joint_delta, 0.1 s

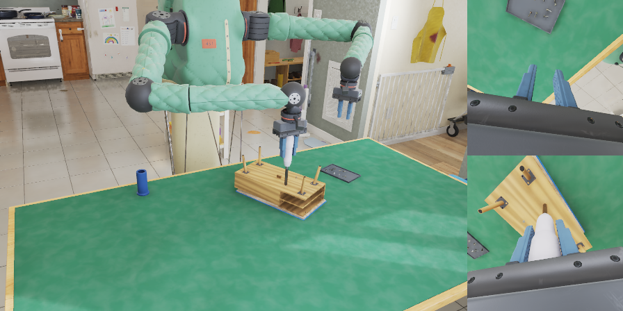R joints 71 27 -79 94 -107 93 65, 804 -21 208, 1 0 -100, 0 -100 0, 35. L joints 85 73 -97 123 82 -80 -13, 614 398 231, 0 0 -100, -89 -45 0, 28. Torso joints 763. Base. Camera 1829 -773 766, -81 42 -42, 45 89 2

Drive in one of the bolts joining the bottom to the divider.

R499499499496506504498466 B500500500
